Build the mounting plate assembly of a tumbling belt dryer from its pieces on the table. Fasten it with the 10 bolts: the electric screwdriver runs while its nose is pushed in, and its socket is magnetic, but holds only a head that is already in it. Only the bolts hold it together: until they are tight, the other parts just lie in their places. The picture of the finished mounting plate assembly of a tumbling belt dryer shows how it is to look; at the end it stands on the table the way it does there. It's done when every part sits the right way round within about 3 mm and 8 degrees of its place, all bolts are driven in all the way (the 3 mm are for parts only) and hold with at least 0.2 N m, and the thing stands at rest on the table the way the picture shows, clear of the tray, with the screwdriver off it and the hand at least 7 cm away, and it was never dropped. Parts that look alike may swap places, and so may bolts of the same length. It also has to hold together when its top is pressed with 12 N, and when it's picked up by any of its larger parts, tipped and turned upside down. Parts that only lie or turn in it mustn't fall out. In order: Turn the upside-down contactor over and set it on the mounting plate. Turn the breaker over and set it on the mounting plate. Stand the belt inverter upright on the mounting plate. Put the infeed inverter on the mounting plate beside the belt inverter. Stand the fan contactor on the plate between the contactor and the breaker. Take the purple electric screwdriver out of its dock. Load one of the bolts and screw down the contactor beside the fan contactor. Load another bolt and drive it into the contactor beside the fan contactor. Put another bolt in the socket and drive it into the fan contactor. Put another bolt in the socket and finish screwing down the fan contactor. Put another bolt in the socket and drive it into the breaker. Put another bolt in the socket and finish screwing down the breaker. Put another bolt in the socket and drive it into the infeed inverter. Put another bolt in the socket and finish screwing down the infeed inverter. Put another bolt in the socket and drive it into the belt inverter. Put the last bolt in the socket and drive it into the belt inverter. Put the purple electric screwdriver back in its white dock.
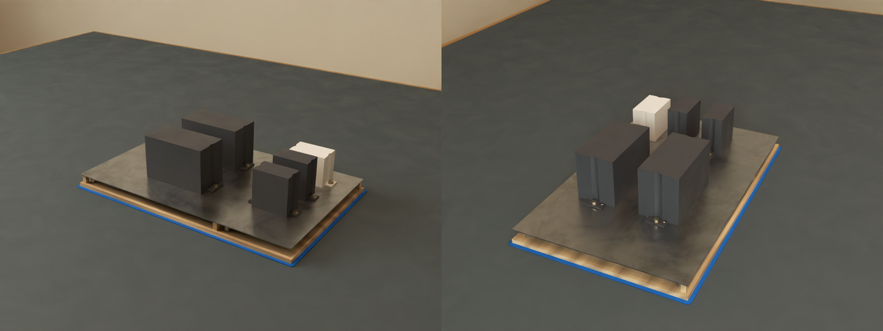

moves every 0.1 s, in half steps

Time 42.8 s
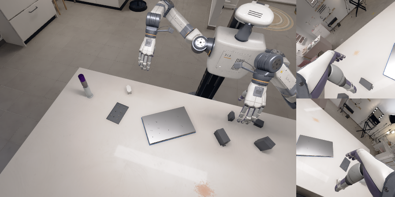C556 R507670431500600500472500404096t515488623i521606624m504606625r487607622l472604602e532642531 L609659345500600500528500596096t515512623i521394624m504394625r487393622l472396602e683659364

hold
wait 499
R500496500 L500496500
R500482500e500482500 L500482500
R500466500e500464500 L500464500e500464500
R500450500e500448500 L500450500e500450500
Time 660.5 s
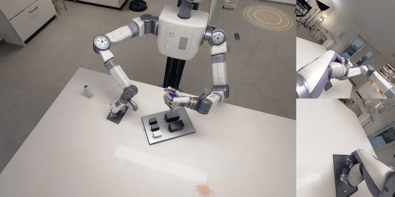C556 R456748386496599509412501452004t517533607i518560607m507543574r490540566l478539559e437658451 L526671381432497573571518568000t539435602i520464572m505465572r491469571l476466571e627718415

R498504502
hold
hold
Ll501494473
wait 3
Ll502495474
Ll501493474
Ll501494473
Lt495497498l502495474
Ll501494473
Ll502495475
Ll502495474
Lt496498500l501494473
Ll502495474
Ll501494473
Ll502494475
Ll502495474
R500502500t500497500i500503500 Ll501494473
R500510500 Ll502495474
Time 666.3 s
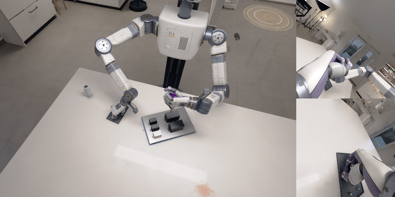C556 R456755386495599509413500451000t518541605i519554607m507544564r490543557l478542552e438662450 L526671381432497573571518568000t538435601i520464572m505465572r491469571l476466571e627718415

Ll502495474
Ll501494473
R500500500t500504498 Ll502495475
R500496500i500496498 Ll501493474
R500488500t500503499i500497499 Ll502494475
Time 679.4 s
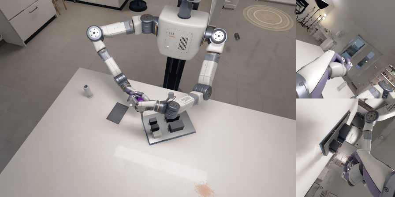C556 R486722383499519402600500499000t518540606i519553607m506544566r490542559l478541554e421663482 L484671375432497573571518568000t539435602i520464572m505465572r491469571l476466571e592709407

R506500496500502500500 Ll501493474
R514500492500508500500 Ll502495474
R524500484500514500500 Lt495497498l501494475
R536500478502520500500 Ll501493473
R546500471502528498500 Ll502495474
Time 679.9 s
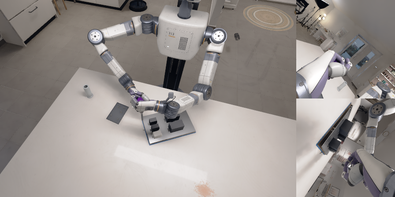C556 R491722379488520403599500488000t518540606i519553607m506544566r490542559l478541554e422667479 L484671375432497573571518568000t538434601i520464572m505465572r491469571l476466571e592709407

R552502467502532500500 Ll502495475
R552506465502534500500 Ll501493473
R552504465502534502500e553506405 Lt496498500l501493474
R548504467504530500500 Ll502495474
R542500471502526500500 Ll501494475
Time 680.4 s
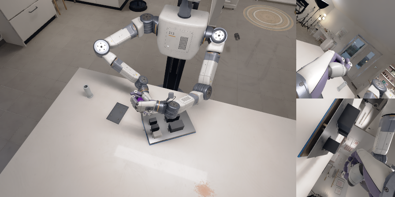C556 R503724370462522410592500461000t518540606i519553607m506544566r490542559l478541554e433670458 L484671375432497573571518568000t538434601i520464572m505465572r491469571l476466571e591709407

R530502480502520500500 Lt496498500l501493473
R520500488500514500500 Ll502495474
R510500494 Ll502495475
R504500498500502500500 Lt496498499l501493473
R500498500 Ll501493474
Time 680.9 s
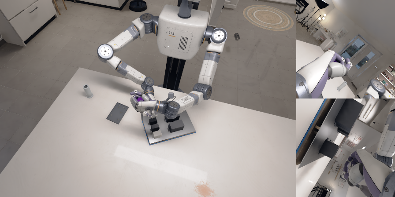C556 R506724368455523414589501454000t518541606i519553607m506544566r490542559l478541554e440673450 L484671375432497573571518568000t538435601i520464572m505465572r491469571l476466571e592709407

Ll502495474
Ll501494475
Ll501493473
Ll502495474
Ll502495475
Ll501493473
Ll501493474
Ll502495474
Ll501494475
Lt496499500l501493473
Ll501495474
Ll502495475
Ll501493473
Ll501493474
Ll502495474
Ll501494475
R498502498 Ll501493473
R494504496 Ll502495474
R488508492e498498500 Lt496498500l502495475
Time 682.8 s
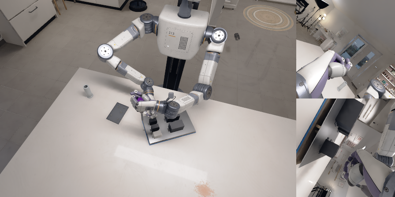C556 R505724367455523414589501454000t518541606i519553607m506544566r490542559l478541554e439673451 L484671375432497573571518568000t538435601i520464572m505465572r491469571l476466571e592709407

R484512490500498500500 Ll501493473
R482514488 Ll501493474
R480512488498498500500 Ll502495474
R478508486 Ll501494475
R476506486 Ll501493473
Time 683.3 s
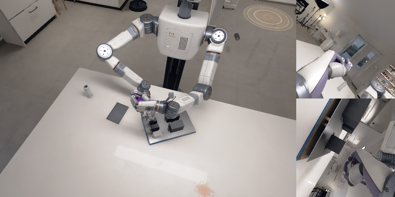C556 R501727364456522413589500455000t518541606i519553607m506544566r490542559l478541554e438673452 L484671375432497573571518568000t538435601i520464572m505465572r491469571l476466571e592709407

R478502488500498500500 Ll502495474
R482500490 Ll502495475
R486496492 Ll501493473
R490494494 Ll501493474
R496494498 Ll502495474
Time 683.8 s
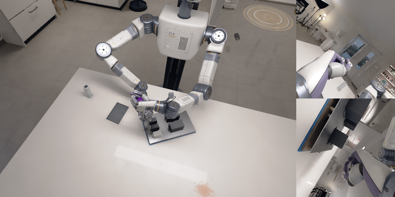C556 R497727362457522413590500456000t518541606i519553607m506544566r490542559l478541554e437672454 L484671375432497573571518568000t538435601i520464572m505465572r491469571l476466571e592709407

R500494500 Ll501494475
Ll501493473
R500496500 Ll501495474
R500496500 Ll502495475
R500496500e500492496 Ll501493473
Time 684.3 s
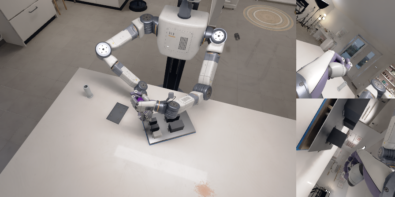C556 R497726361457522413590500456000t518541606i519553607m506544566r490542559l478541554e436672454 L484671375432497573571518568000t538435601i520464572m505465572r491469571l476466571e592709407

R500496500 Ll501493474
Ll502495474
Ll501494475
Ll501493473
Ll502495474
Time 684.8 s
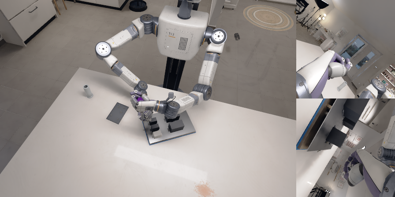C556 R497725361457522413590500456000t518541606i519553607m506544566r490542559l478541554e436671454 L484671375432497573571518568000t538435601i520464572m505465572r491469571l476466571e592710407

Lt496497499l502495475
Ll501493473
Ll501493474
Ll502495474
Li501494480l501494475
Ll501493473
Rt501502500i501497498 Ll502495474
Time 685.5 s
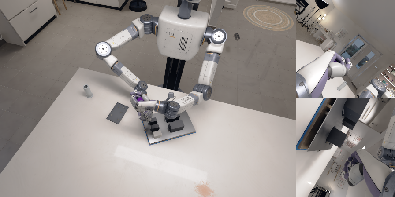C556 R497725361457522413590500456000t518541606i519553607m506544566r490542559l478541554e436671454 L484671375432497573571518568000t538435601i520464572m505465572r491469571l476466571e592710407

R502498504500496500500t501504499i501495497m500500499r500500499 Ll502495475
R500498508500494500500t501504498m500501498r500501498l501501498 Ll501493473
R496498504t500505498i501494497 Ll501493474
R494498498498496500500m500501498r500501498l500501498 Ll502495474
R498498492i501494496m500500498 Lt496498499l501494475
